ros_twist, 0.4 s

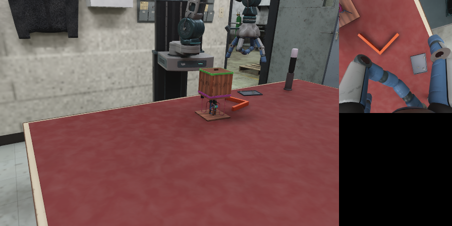R 488 198 979, 1 1 -100, -48 88 0, 0, tips 0 -7 126, 97 0 156, 0 7 126, -97 0 155. Base. Camera 1627 -490 1169, -90 25 -36, 26 97 2

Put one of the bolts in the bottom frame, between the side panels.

twist: {linear: {x: 0.115, y: -0.153, z: 0.065}, angular: {x: -0.01, y: 0.00, z: -1.06}}
gripper: {position: 0.000}
thumb: {thumb_x: 0.000, thumb_y: 0.000, thumb_z: 0.000}
index: {index_x: 0.000, index_y: 0.000, index_z: 0.000}
middle: {middle_x: 0.000, middle_y: 0.000, middle_z: 0.000}
ring: {ring_x: 0.000, ring_y: 0.000, ring_z: 0.000}
cmd_vel: {linear: {x: 0.000, y: 0.000}, angular: {z: 0.000}}
